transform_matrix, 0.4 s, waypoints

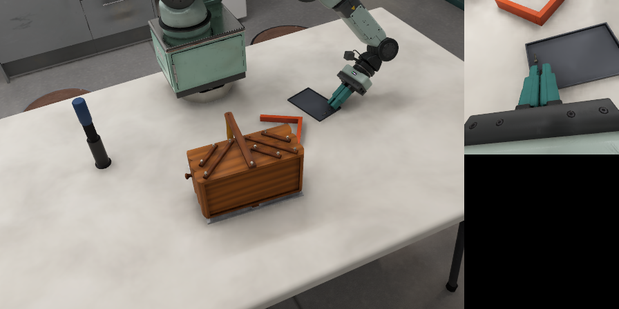R 315 325 21, 13 -81 -57, -99 -17 0, 6. Camera 1240 -337 920, -67 22 -70, 39 92 -8
matrix: 0.098 -0.986 0.135 0.315 -0.566 -0.167 -0.808 0.325 0.819 0.003 -0.574 0.021; gripper: 0.006

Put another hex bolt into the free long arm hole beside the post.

matrix: 0.050 -0.997 0.063 0.322 -0.612 -0.080 -0.787 0.316 0.789 0.001 -0.614 0.046; gripper: 0.000
